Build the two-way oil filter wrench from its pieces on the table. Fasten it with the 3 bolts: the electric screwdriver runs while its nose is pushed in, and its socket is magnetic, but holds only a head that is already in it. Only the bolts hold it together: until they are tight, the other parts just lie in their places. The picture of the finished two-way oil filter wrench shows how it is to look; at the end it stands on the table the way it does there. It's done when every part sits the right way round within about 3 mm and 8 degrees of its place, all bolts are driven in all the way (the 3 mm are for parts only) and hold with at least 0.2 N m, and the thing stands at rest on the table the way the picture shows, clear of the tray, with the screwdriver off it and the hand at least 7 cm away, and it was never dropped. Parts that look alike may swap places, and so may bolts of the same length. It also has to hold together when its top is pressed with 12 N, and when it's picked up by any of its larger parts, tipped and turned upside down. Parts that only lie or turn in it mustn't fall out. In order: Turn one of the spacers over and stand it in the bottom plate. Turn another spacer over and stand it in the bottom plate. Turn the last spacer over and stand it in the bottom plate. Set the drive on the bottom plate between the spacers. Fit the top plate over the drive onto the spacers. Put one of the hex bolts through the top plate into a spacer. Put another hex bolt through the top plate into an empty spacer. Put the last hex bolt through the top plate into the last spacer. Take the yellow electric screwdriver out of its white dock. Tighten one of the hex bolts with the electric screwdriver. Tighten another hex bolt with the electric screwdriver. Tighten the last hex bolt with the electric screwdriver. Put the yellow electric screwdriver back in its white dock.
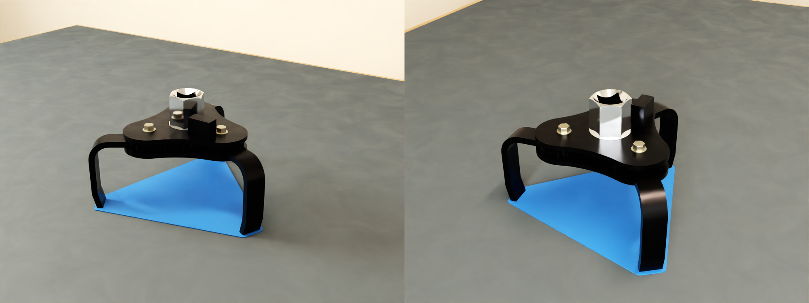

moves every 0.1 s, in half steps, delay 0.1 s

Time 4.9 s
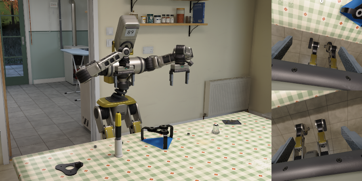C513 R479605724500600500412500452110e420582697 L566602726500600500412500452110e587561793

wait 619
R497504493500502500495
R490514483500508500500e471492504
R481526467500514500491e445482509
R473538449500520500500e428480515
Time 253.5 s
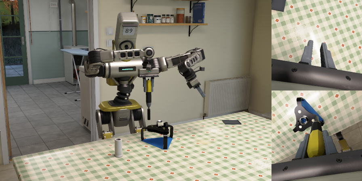C513 R517602674503599490404500472029e444554672 L605613702558581497493500400019e603562772

R509526511500490500500e507506501 L588470531
R502518504 L583472529
L574476524
R500498500 L556480519
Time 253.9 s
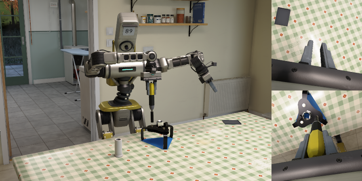C513 R519607677504599490406500465029e445555672 L624607709558581497494501400019e604568783

L536486512
L518494505
L505498502
hold
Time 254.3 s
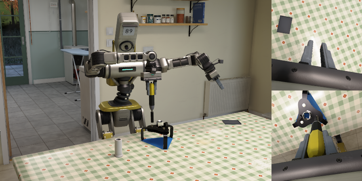C513 R519607677504599490406500465029e445555672 L631604711558581497494501400019e604569784

L500500500
hold
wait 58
R498504501
R499510503
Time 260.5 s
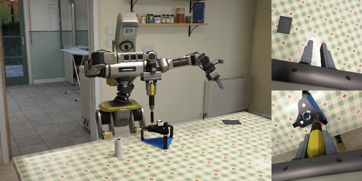C513 R519607677504599490406500465029e445556672 L631604711558581497494501400019e604569784

R499512503
R498510505
R497508503
R498508501
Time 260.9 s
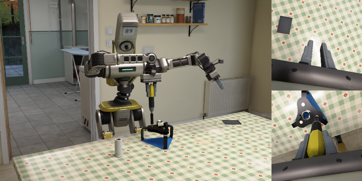C513 R518610678504599490406500465029e445557671 L631604711558581497494501400019e604569784

R501504497
R502502495
R502502495
R502502495
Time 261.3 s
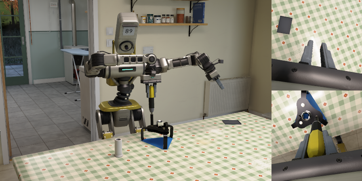C513 R519611677503600491406500465029e445557671 L631604711558581497494501400019e604569784

R502504495
R502508495500500500500
R503508492503500501500
R504506489507500501500
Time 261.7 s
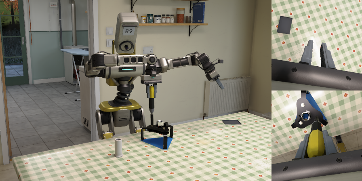C513 R519611676503600493406500465029e446558671 L631604711558581497494501400019e604569784

R506508484511500504500
R506508484512500503500
R504504489508500503500
R501506497
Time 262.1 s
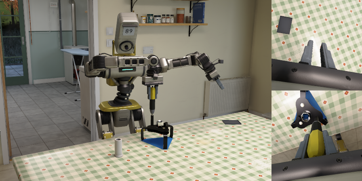C513 R520612673500600500406500465029e448560671 L631604711558581497494501400019e604569784

hold
R500506500
R500508500
hold
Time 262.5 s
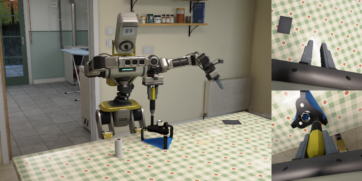C513 R520612673500600500406500465029e448561671 L631604711558581497494501400019e604569784

hold
hold
R500508500
hold
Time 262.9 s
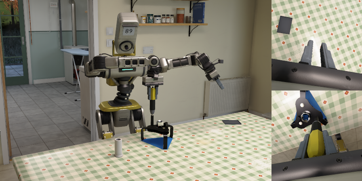C513 R520612673500600500406500465029e448561671 L631604711558581497494501400019e604569784

hold
R501508502
hold
R500508500
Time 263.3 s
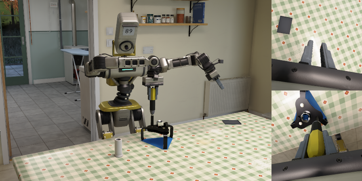C513 R520613673500600500406500465029e448561671 L631604711558581497494501400019e604569784

hold
hold
R500508500
hold
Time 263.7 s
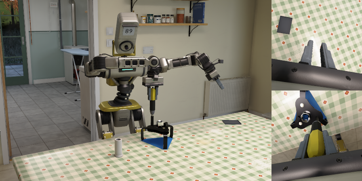C513 R520613673500600500406500465029e448561671 L631604711558581497494501400019e604569784

hold
R500508500
hold
R500508500
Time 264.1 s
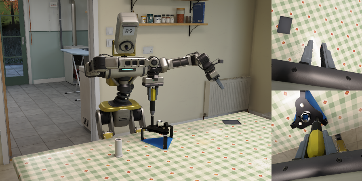C513 R520613673500600500406500465029e448561671 L631604711558581497494501400019e604569784

hold
R500508500
hold
R500508500
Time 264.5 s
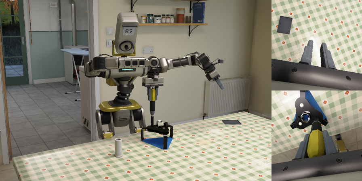C513 R520614673500600500406500465029e448561671 L631604711558581497494501400019e604569784

hold
hold
hold
hold
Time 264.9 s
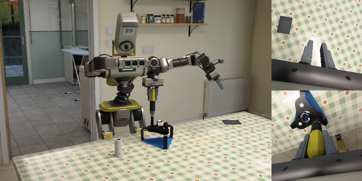C513 R520614673500600500406500465029e448561671 L631604711558581497494501400019e604569784

hold
R500498500
R498486501
R500470504
R501452508
R510456526497500499500
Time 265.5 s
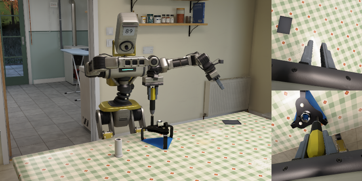C513 R520610673500600500406500465029e448559671 L631604711558581497494501400019e604569784

R517478547495500498500
R526492554493500499500
R535498548492500497500
R543500533492500497500
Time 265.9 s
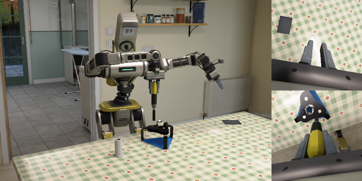C513 R525605683501600496406500465029e454555675 L631604711558581497494501400019e604569784

R549504516494500496500
R545504504494500496500
R537504499
R522502499497500499500
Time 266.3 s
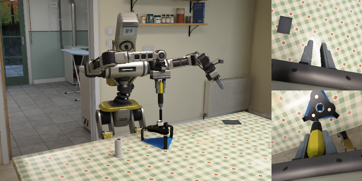C513 R534606686503600491406500465029e462556679 L631604711558581497494501400019e604569784

R508500499
hold
hold
hold
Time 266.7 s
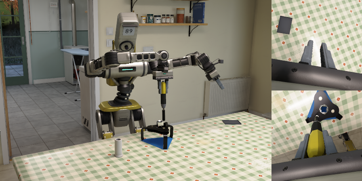C513 R536607686504599490406500465029e463556679 L631604711558581497494501400019e604569784

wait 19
R500500500
R498506501
R498510501
R498510501
R499510503
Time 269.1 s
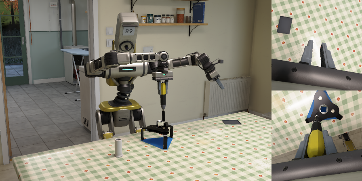C513 R536609686504599490406500465029e463557679 L631604711558581497494501400019e604569784

R501508502
R500506500
R501502497
R502502495
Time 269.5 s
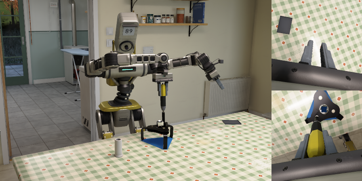C513 R536610686504599490406500465029e463558679 L631604711558581497494501400019e604569784

R502502495
R502504495
R502506495
R501508493502500499500
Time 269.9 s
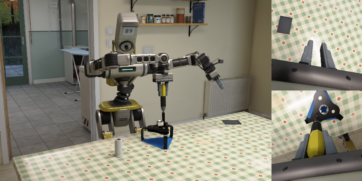C513 R536611685503600491406500465029e463558679 L631604711558581497494501400019e604569784

R504508489505500502500
R505508487508500503500
R506508484511500504500
R505506487511500504500
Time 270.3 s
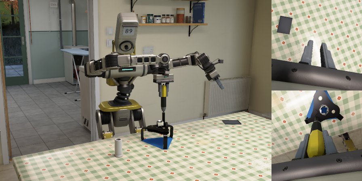C513 R537612683501600497406500465029e465561679 L631604711558581497494501400019e604569784

R504504494
R500506500
R500506500
R500506500
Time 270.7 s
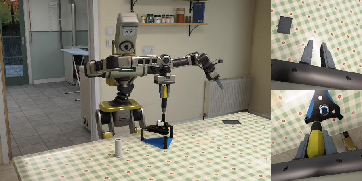C513 R538612682500600500406500465029e465561679 L631604711558581497494501400019e604569784

R500506500
R500506500
hold
R499508498
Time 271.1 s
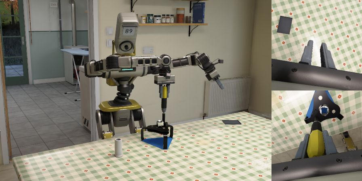C513 R538612682500600500406500465029e465561679 L631604711558581497494501400019e604569784

hold
R500508500
hold
R500508500
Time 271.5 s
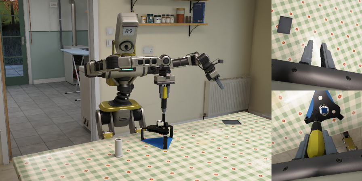C513 R538613682500600500406500465029e465562679 L631604711558581497494501400019e604569784

hold
R500508500
hold
R500508500
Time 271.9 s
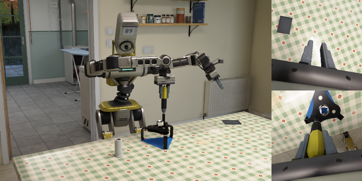C513 R538613682500600500406500465029e465562679 L631604711558581497494501400019e604569784

R500508500
R500508500
R500508500
R500508500
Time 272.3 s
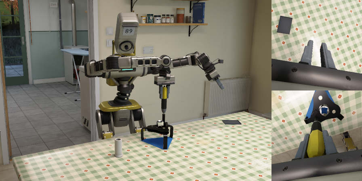C513 R538613682500600500406500465029e465562679 L631604711558581497494501400019e604569784

R500508500
R500508500
R500508500
R500508500
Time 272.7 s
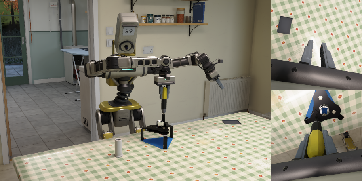C513 R538613682500600500406500465029e465562679 L631604711558581497494501400019e604569784

R500508500
R500508500
hold
hold
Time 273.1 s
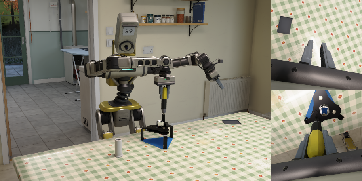C513 R538614682500600500406500465029e465562679 L631604711558581497494501400019e604569784

hold
hold
hold
R500508500
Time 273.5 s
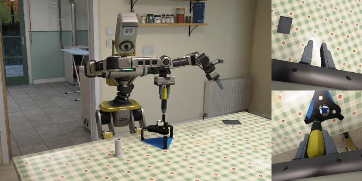C513 R538614682500600500406500465030e465562679 L631604711558581497494501400019e604569784

hold
hold
R500508500
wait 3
R500498500
R500482500
R505466496
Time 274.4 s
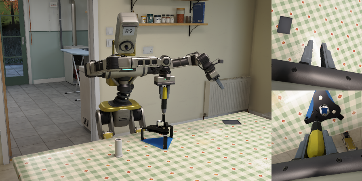C513 R538613682500600500406500465030e466562679 L631604711558581497494501400019e604569784

R509450490497500499500
R516458473495500498500
R524480452492500497500
R510496445489500496500
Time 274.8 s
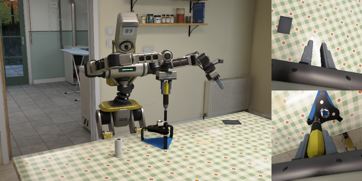C513 R541605675501600497406500465030e469559682 L631604711558581497494501400019e604569784

R483504453489500496500
R466506463492500497500
R466504473495500498500
R478502486
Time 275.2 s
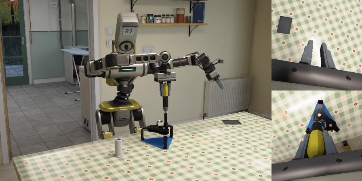C513 R536607667504600491406500465030e462559678 L631604711558581497494501400019e604569784

R491500495
hold
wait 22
R500500500
R498506501e497496499
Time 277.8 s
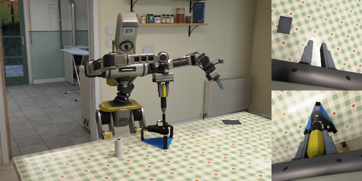C513 R535607666504599491406500465030e461559677 L631604711558581497494501400019e604569784

R498512501
R498512501
R500512500
R500510500
